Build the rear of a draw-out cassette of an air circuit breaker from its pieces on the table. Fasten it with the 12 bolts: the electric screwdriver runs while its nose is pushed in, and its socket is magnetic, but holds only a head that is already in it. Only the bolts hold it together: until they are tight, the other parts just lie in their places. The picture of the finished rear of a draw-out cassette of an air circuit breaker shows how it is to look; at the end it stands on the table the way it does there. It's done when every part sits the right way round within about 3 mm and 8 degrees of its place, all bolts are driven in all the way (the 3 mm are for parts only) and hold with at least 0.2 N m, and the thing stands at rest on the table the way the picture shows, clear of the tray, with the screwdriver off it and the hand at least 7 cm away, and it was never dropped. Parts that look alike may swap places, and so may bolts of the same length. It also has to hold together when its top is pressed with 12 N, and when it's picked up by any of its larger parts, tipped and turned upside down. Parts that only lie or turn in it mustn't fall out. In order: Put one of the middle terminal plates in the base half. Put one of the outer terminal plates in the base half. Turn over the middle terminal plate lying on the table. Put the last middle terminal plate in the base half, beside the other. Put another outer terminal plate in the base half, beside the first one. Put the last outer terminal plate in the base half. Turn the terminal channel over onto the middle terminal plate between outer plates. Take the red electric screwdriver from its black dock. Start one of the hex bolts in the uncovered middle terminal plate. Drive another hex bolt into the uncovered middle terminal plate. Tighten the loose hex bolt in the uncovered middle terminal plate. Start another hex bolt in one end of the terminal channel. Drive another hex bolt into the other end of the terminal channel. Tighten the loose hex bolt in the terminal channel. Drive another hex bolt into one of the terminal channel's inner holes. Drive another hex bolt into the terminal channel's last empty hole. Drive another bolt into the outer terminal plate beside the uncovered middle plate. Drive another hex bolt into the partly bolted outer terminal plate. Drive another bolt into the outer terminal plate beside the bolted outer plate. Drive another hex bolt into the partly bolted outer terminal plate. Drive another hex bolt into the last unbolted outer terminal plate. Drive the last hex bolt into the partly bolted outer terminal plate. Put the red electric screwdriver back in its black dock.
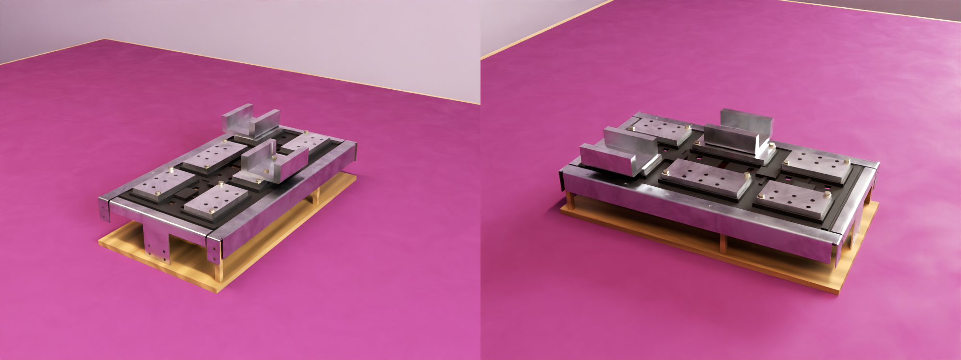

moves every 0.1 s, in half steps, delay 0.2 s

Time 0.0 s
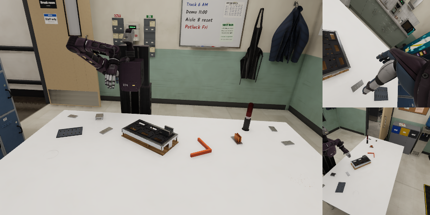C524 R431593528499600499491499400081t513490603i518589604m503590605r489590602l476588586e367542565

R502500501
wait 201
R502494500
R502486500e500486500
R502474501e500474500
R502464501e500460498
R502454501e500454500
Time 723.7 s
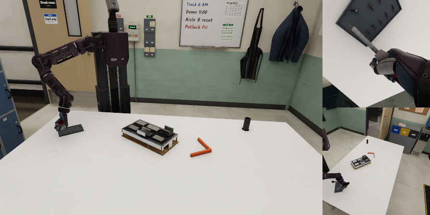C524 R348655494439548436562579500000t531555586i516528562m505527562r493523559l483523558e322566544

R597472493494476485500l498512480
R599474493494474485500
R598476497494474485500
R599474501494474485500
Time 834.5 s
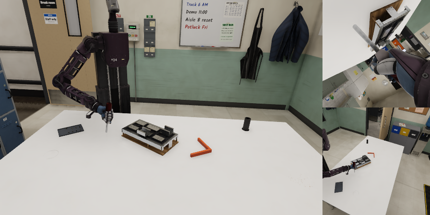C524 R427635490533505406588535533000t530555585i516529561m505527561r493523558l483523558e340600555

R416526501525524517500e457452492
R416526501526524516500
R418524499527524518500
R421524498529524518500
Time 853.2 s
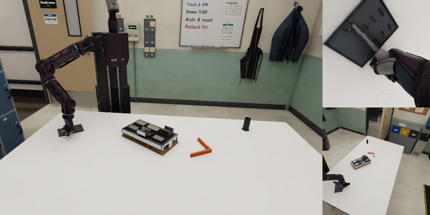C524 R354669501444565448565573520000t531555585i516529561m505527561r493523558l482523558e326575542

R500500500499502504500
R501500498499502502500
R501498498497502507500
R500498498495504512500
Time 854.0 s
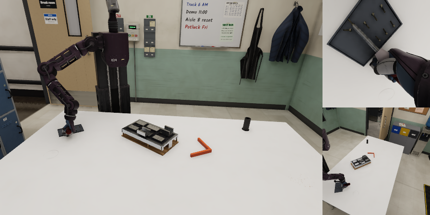C524 R353669501435557449558580516000t531555585i516529561m505527561r493523558l482523558e329579542

R500502500497502503500m499509486
R503506497501500504500
R503502497500502510500
R501498498497504513500
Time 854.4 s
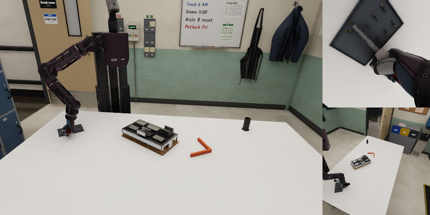C524 R352669501432553449555583513000t531555585i516529561m505527561r493523558l482523558e329580542

R500494500493506512500r498513488
R499494502490504509500m500509486
R499496504491502504500l498511480
R499498506493502504500
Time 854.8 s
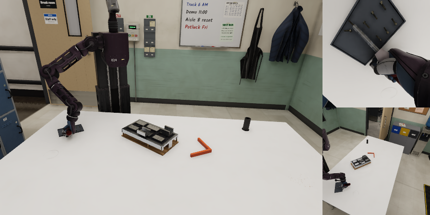C524 R352669501427548451548587512000t531555585i516529561m504527561r493523558l482523558e331583541

R500504502497502505500
R503508495503502505500r498513489
R503502495500502508500l499511479
R501494498495504512500t499504498
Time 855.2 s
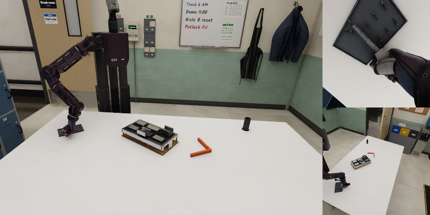C524 R351669501424543451545589509000t531555585i516529561m504527561r493523558l482523558e332584542

R499494502491504512500
R499498502492504510500
R499498504493502506500
R499496504491502504500
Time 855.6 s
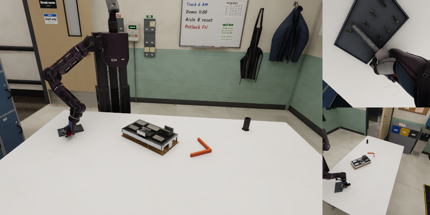C524 R351668501420537452539592508000t531555585i516529561m504527561r493523558l482523558e334586541

R499498504493502504500
R499502502495502505500t498504498
R499504502497502505500
hold
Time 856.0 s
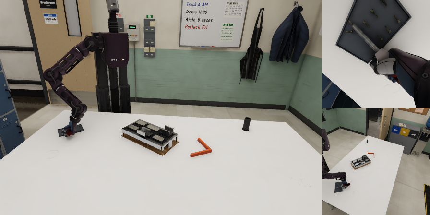C524 R351668501418532453535594504000t531555585i516529561m504527561r493523558l482523558e335588542

hold
Rm500509486
Re497510515
hold
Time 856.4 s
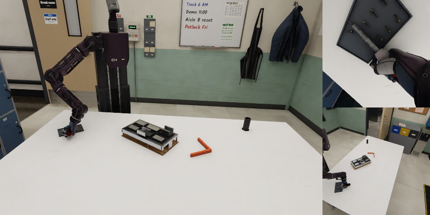C524 R350668501417531454532595504000t530555585i516529561m504527561r493523558l482523558e336588541

hold
hold
Rr499513488
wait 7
Rr498513488
hold
Rl500511478
Rt499504497
hold
R500500502
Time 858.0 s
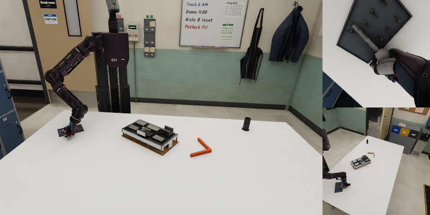C524 R350668501417531454532595505000t530555585i516529561m505527561r493523558l483523558e336590543

R500496502t500504498
R500488500
R500480498l499511479
R499474496
R501474496
R499476496
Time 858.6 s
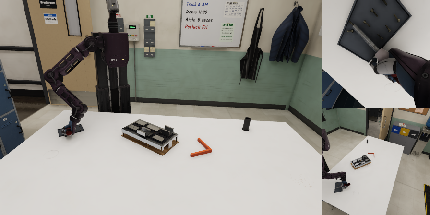C524 R350666501417530453532595503000t532555585i517529561m505527561r493523558l483523558e335588543

R497482497l498511479
hold
hold
hold
